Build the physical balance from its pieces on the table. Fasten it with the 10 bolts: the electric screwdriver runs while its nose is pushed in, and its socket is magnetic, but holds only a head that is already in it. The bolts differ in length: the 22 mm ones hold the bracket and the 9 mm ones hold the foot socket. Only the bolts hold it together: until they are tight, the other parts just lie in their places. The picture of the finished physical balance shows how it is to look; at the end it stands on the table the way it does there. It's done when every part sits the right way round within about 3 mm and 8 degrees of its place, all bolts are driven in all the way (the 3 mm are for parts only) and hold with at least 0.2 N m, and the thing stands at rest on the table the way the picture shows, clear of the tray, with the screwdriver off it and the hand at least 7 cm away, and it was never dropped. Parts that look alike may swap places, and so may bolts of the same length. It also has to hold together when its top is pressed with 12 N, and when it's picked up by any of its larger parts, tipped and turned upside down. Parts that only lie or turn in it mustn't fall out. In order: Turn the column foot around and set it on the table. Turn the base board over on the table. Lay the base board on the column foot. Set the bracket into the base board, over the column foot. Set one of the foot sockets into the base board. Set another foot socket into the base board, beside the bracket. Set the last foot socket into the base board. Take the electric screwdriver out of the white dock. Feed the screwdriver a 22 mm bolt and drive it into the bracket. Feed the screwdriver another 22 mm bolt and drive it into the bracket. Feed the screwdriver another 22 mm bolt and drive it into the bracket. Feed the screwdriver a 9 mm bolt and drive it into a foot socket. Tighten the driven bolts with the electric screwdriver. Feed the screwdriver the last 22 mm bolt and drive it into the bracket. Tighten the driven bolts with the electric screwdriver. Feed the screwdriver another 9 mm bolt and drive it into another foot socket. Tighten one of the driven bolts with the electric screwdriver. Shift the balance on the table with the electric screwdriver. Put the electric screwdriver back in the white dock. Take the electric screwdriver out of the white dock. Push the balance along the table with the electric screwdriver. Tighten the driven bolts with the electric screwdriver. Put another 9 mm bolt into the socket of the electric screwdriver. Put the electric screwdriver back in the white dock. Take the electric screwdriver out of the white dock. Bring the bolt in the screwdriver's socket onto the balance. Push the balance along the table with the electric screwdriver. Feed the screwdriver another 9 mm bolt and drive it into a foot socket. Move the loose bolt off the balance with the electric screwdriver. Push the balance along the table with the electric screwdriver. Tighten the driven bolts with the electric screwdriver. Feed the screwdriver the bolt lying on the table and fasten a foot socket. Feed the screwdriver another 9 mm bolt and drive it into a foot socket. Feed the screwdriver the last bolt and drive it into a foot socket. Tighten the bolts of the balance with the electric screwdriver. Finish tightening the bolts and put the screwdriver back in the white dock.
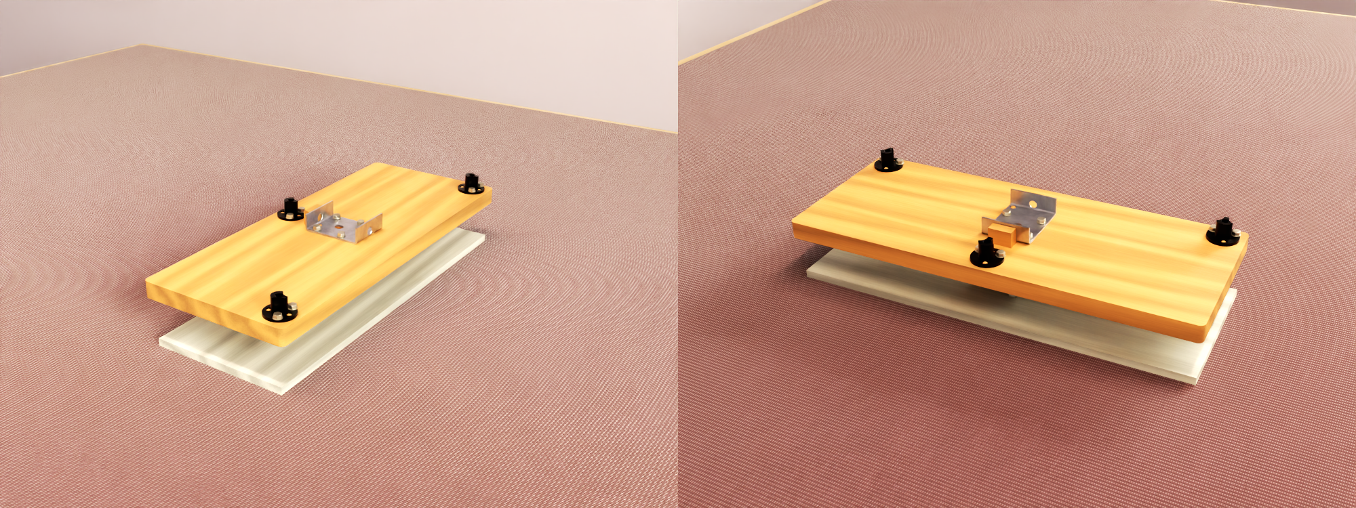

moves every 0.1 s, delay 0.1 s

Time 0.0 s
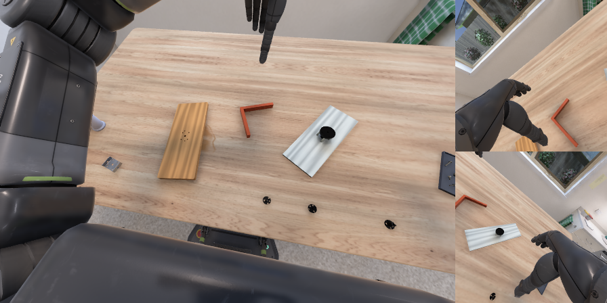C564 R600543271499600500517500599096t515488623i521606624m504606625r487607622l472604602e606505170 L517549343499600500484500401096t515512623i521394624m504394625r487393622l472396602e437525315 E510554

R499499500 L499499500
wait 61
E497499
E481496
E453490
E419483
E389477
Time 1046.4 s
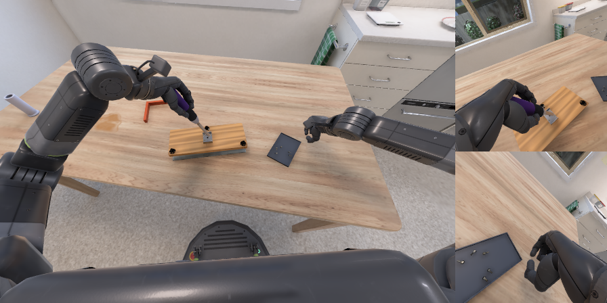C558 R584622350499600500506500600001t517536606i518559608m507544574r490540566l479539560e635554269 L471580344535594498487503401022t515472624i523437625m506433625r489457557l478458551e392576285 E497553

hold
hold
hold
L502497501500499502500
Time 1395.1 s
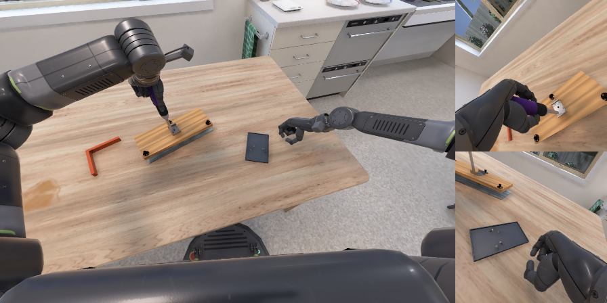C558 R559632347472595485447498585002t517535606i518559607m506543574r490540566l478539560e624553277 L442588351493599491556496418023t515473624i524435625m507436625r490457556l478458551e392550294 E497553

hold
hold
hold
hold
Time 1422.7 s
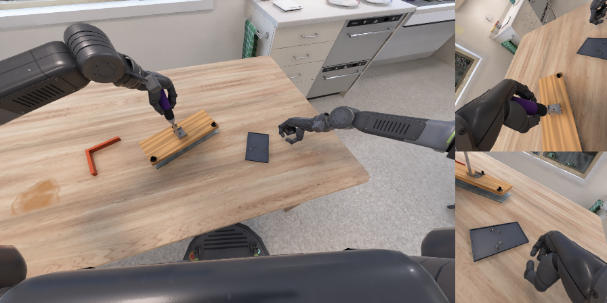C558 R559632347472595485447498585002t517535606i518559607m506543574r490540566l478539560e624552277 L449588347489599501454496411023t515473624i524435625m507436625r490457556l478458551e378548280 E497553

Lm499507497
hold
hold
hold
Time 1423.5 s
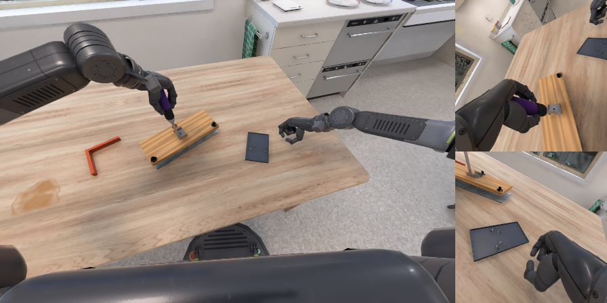C558 R559632347472595485447498585002t517535606i518559607m506543574r490540566l478539560e624552277 L449588347489599501454496411023t515473624i524435625m506436625r490457556l478458551e378548280 E497553

hold
hold
Lt503477492
hold
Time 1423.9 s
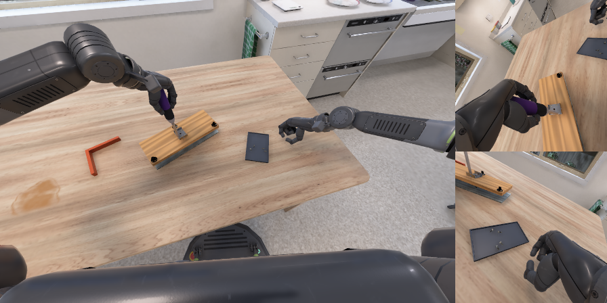C558 R559632347472595485447498585002t517535606i518559607m506543574r490540566l478539560e624552277 L449588347489599501454496411023t515473624i524435625m506436625r490457556l478458551e378548280 E497553

L499500500
L499502500
L500503500
L500503499500499500500
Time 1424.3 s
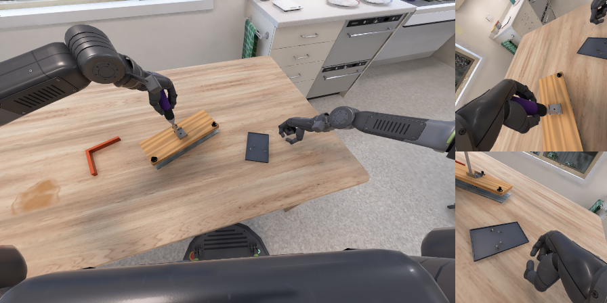C558 R559632347472595485447498585002t517535606i518559607m506543574r490540566l478539560e624552277 L448588347489599501454496411023t515474624i524435625m506436625r490457556l478458551e378548280 E497553

L500504498499493500500
L499504498499487500500
L499503498500483500500
L499503498500481500500
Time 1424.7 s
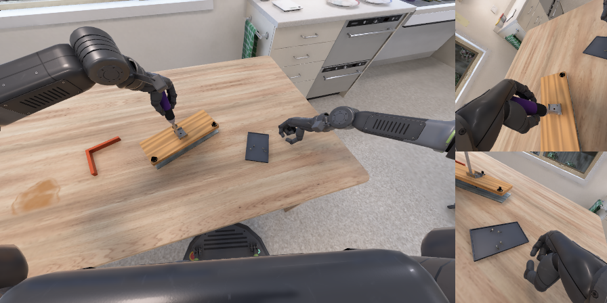C558 R559632348472595485447498585002t517535606i518559607m506543574r490540566l478539560e624553277 L448589347489599500465496406023t515473624i524435625m506436625r490457556l478458551e379548281 E497553

L499503498499480501500
L498503498499480501500
L499503498499480501500e510495510
L499502498500480501500
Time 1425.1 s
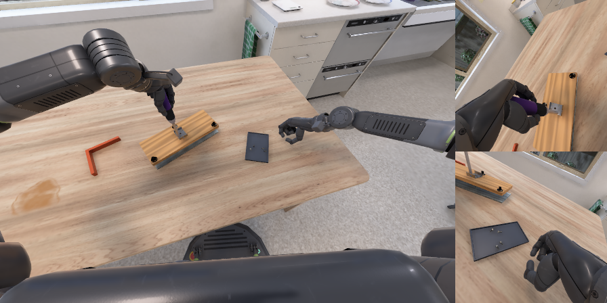C558 R559632348472595485447498585002t517535606i518559607m506543574r490540566l478539560e624553277 L448589347490599497491496400023t516474624i524435625m506436625r490457556l478458551e381547284 E497553

L499498499500504500500m500506498
hold
Lt502476493
hold
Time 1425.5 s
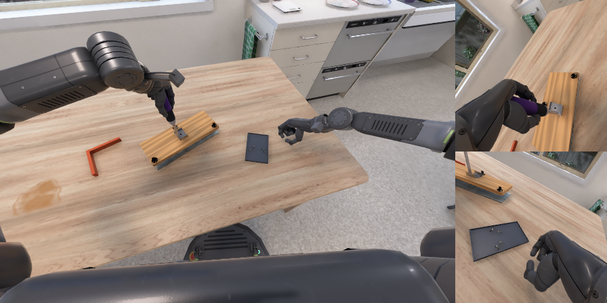C558 R558633348472595485447498585002t517535606i518559607m506543574r490540566l478539560e624553277 L448590347490599497491496400023t516474624i524436625m507436625r490457556l478458551e382548285 E497553

hold
hold
hold
Lt501476492
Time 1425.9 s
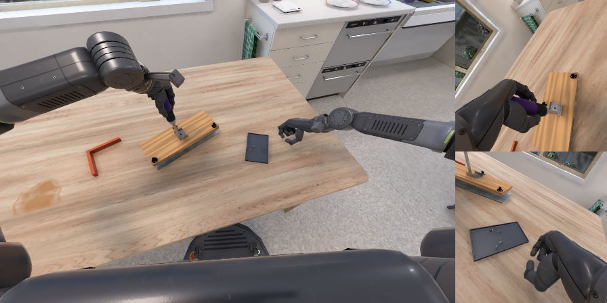C558 R559633348472595485447498585002t517535606i518559607m506543574r490540566l478539560e624553277 L448589347490599497491496400023t516474624i524436625m507436625r490457556l478458551e382548285 E497553

hold
hold
hold
hold
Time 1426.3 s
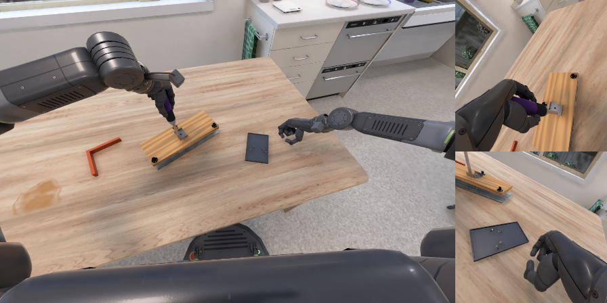C558 R559633348472595485447498585002t517535606i518559607m506543574r490540566l478539560e624553277 L449589347490599497491496400023t515474624i524436625m507436625r490457556l478458551e382548285 E497553

hold
hold
hold
hold
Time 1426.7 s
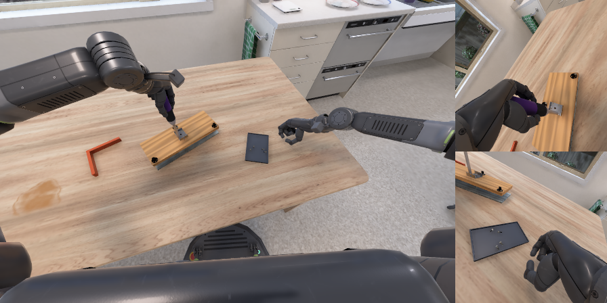C558 R559633348472595485447498585002t517535606i518559607m506543574r490540566l478539560e624553277 L449589347490599497491496400023t515474624i524436625m507436625r490457556l478458551e382548285 E497553

hold
hold
hold
hold
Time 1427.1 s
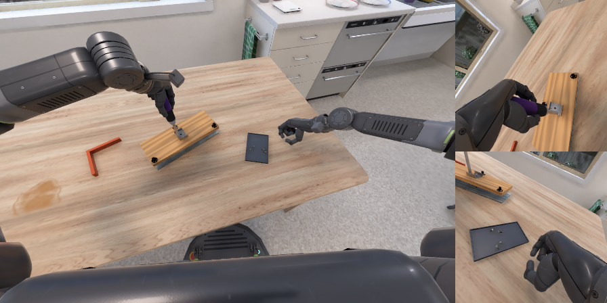C558 R559633348472595485447498585002t517535606i518559607m506543574r490540566l478539560e624553277 L448589347490599497491496400023t515474624i524436625m507436625r490457556l478458551e382548285 E497553

L500496498
L501495497
L501495496
L501495496
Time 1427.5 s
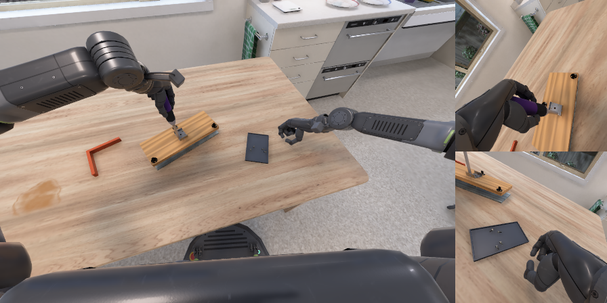C558 R559633348472595485447498585002t517535606i518559607m506543574r490540566l478539560e624553277 L449589346490599497491496400023t515474624i524436625m507436625r490457556l478458551e382547284 E497553

Li497516494
hold
hold
hold
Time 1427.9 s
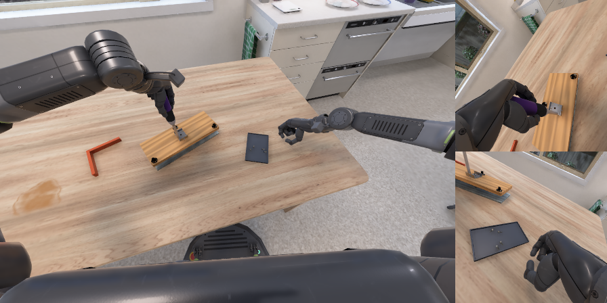C558 R559633348472595485447498585002t517535606i518559607m506543574r490540566l478539560e624553277 L449588346490599497491496400023t515474624i523435625m507436625r490457556l478458551e382547285 E497553

hold
hold
Li499515495
hold
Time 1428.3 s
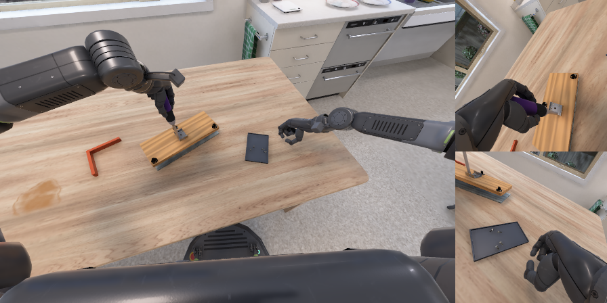C558 R559633348472595485447498585002t517535606i518559607m506543574r490540566l478539560e624553277 L449589346490599497491496400023t515474624i523435625m506436625r490457556l478458551e382547285 E497553

L500494499
L500488499
L500487500
hold
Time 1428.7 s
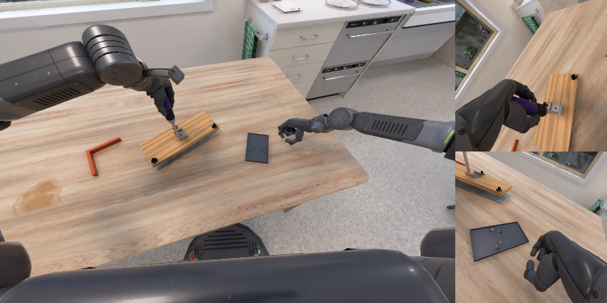C558 R559633348472595485447498585002t517535606i518559607m506543574r490540566l478539560e624553277 L449586346490599497491496400023t515474624i524436625m507436625r490457556l478458551e382546285 E497553

hold
hold
hold
hold
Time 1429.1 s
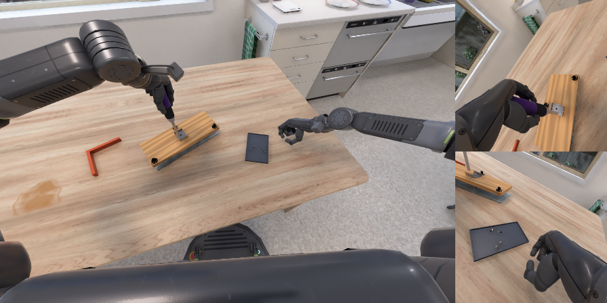C558 R559633348472595485447498585002t517535606i518559607m506543574r490540566l478539560e624553277 L449585346490599497491496400023t515474624i524436625m507436625r490457556l478458551e382546285 E497553

hold
hold
hold
hold
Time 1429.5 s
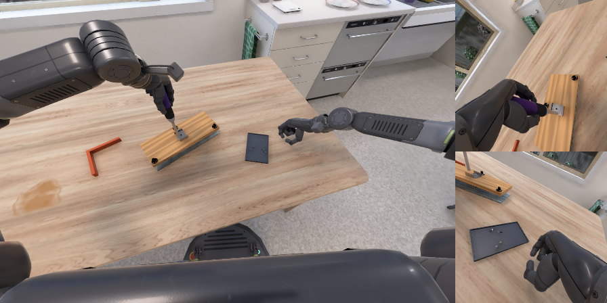C558 R559633348472595485447498585002t517535606i518559607m506543574r490540566l478539560e624553277 L449585346490599497491496400023t515474624i524436625m507436625r490457556l478458551e382546285 E497553

hold
hold
Lt503476492m500507497
hold
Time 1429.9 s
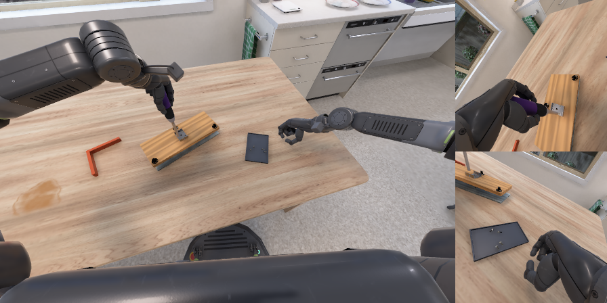C558 R559633348472595485447498585002t517535606i518559607m506543574r490540566l478539560e624553277 L449585346490599497491496400023t515474624i524436625m507436625r490457556l478458551e382546285 E497553

hold
hold
hold
hold
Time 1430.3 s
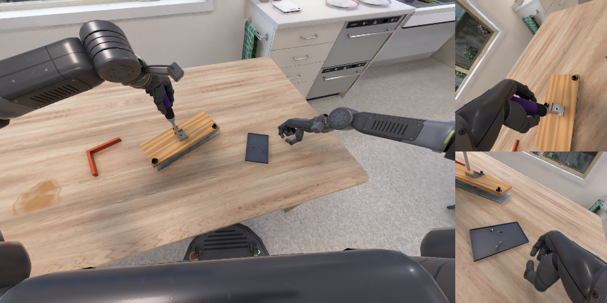C558 R559633348472595485447498585002t517535606i518559607m506543574r490540566l478539560e624553277 L449585346490599497491496400023t515474624i524436625m507436625r490457556l478458551e382546285 E497553

hold
hold
hold
hold
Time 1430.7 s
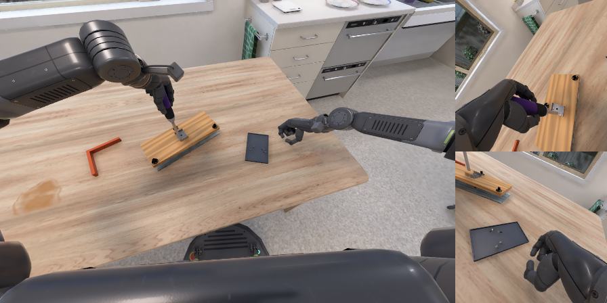C558 R559633348472595485447498585002t517535606i518559607m506543574r490540566l478539560e624553277 L449585346490599497491496400023t515474624i524436625m507436625r490457556l478458551e382546285 E497553

hold
hold
hold
hold
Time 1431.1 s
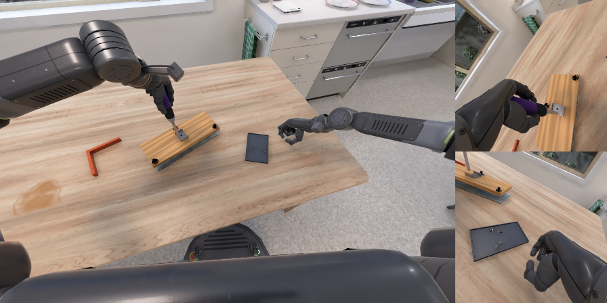C558 R559633348472595485447498585002t517535606i518559607m506543574r490540566l478539560e624553277 L449585346490599497491496400023t515474624i524436625m507436625r490457556l478458551e382546285 E497553

Li497515495
hold
hold
hold
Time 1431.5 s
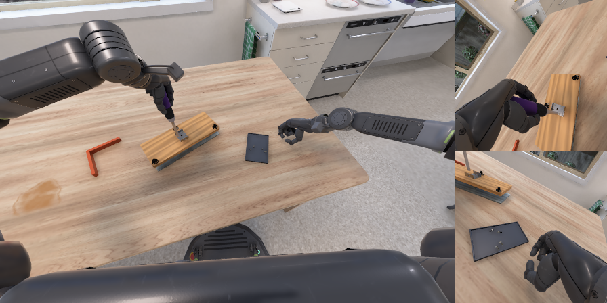C558 R559633348472595485447498585002t517535606i518559607m506543574r490540566l478539560e624553277 L449585346490599497491496400023t515474624i523435625m507436625r490457556l478458551e382546285 E497553

hold
hold
hold
hold
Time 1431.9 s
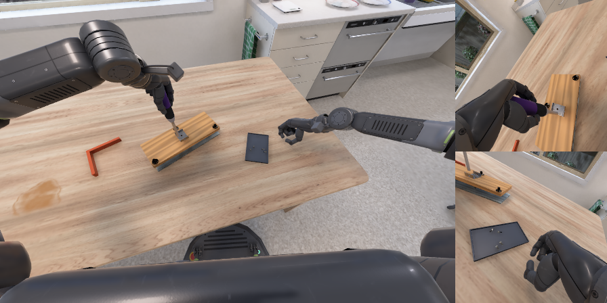C558 R559633348472595485447498585002t517535606i518559607m506543574r490540566l478539560e624553277 L449585346490599497491496400023t515474624i523435625m507436625r490457556l478458551e382546285 E497553

hold
hold
hold
hold
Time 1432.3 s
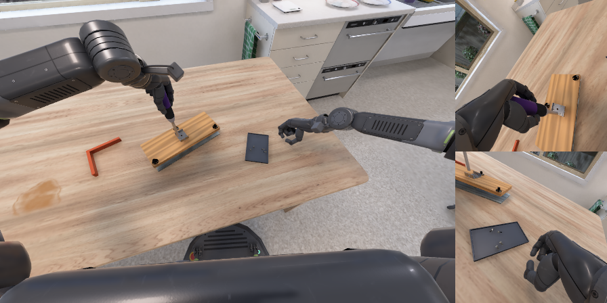C558 R559633348472595485447498585002t517535606i518559607m506543574r490540566l478539560e624553277 L449585346490599497491496400023t515474624i523435625m507436625r490457556l478458551e382546285 E497553

hold
hold
hold
L499497498500498500500
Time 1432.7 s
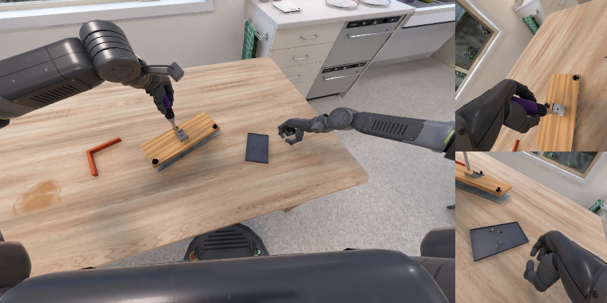C558 R559633348472595485447498585002t517535606i518559607m506543574r490540566l478539560e624553277 L449585346490599497491496400023t515474624i523435625m507436625r490457556l478458551e382546285 E497553

L500497498500494500500
L501496498500488500500
L502496498500482500500
L502497498500478501500
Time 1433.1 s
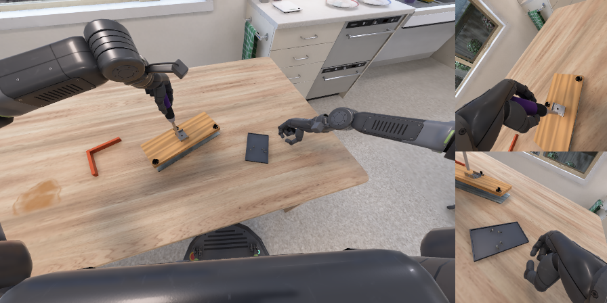C558 R559633348472595485447498585002t517535606i518559607m506543574r490540566l478539560e624553277 L449585346490599495503496400023t515474624i523435625m507436625r490457556l478458551e384545286 E497553

L502498497500476501500
L502497497500476501500
L502497497500477500500
L501498498500482500500e514493511
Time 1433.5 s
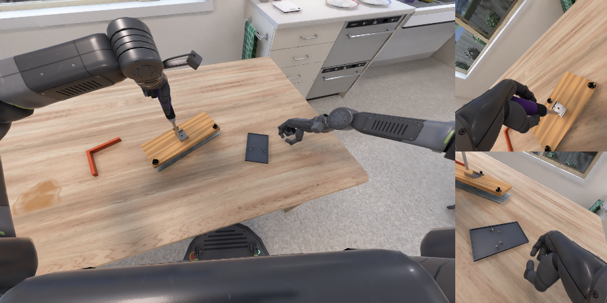C558 R559633348472595485447498585002t517535606i518559607m506543574r490540566l478539560e624553277 L450584345492599493535496406023t515474624i523435625m507436625r490457556l478458551e390544292 E497553

L501498498500488500500
L500498498500494501500e506493503
hold
hold
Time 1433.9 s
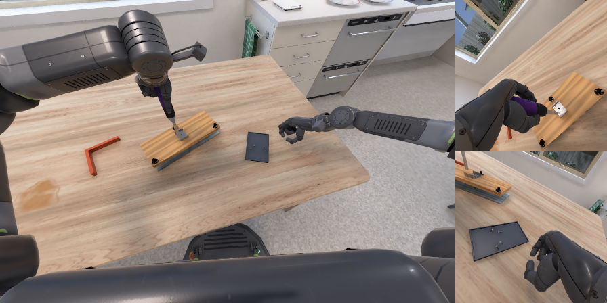C558 R559631347472595485447498585002t517535606i518559607m506543574r490540566l478539560e624551276 L451583344492599492549497413023t515474624i523435625m507436625r490457556l478458551e394540294 E497553

Lm499507497
hold
hold
hold
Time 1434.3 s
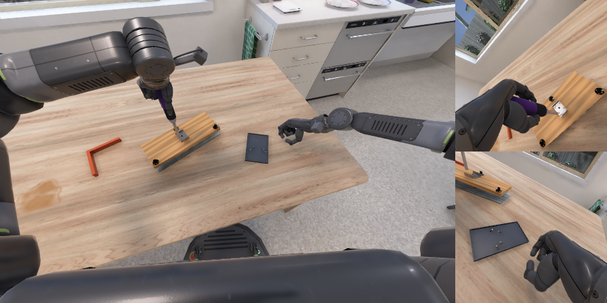C558 R559633348472595485447498585002t517535606i518559607m506543574r490540566l478539560e624553277 L451585345492599491548496413023t515474624i523435625m506436625r490457556l478458551e394542295 E497553

hold
hold
hold
hold
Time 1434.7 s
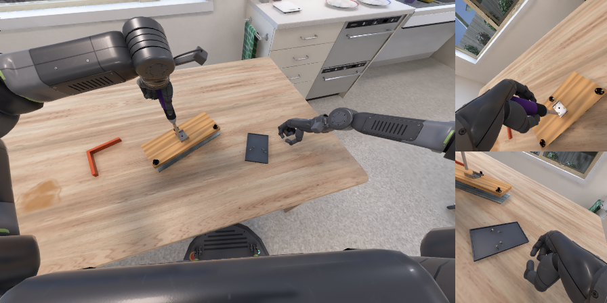C558 R559633348472595485447498585002t517535606i518559607m506543574r490540566l478539560e624553277 L451585344492599492548496413023t515474624i523435625m506436625r490457556l478458551e394542295 E497553

hold
L499498499
Lt502476492
hold
